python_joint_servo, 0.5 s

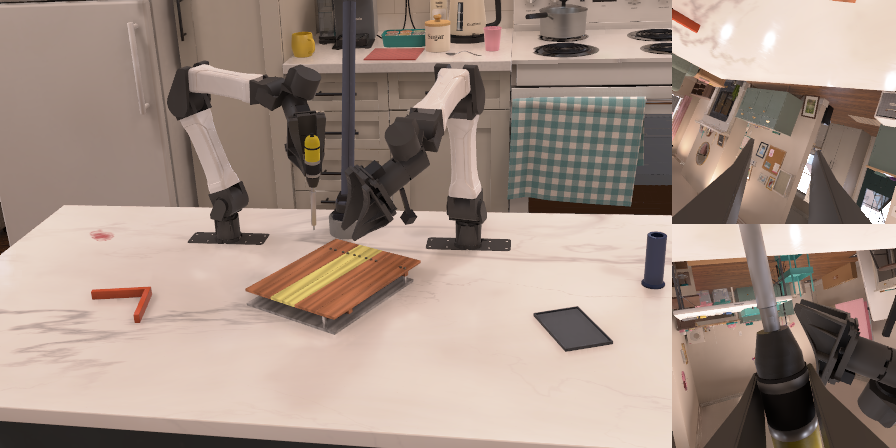R joints 69 -21 116 23 131 18, 278 -17 1020, 86 39 -34, -42 91 -2, 32. L joints 14 6 97 25 53 -13, 465 101 963, 47 -73 -50, 77 61 -19, 40. Camera 2036 417 1634, -90 -20 -38, -19 98 -6
right.servo_j([1.207, -0.369, 2.016, 0.393, 2.295, 0.308])
right.gripper.move(0.032)
left.servo_j([0.248, 0.098, 1.701, 0.436, 0.933, -0.221])
left.gripper.move(0.040)

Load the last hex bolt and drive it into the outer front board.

right.servo_j([1.313, -0.392, 2.105, 0.453, 2.255, 0.405])
right.gripper.move(0.027)
left.servo_j([0.213, 0.003, 1.591, 0.753, 1.206, -0.181])
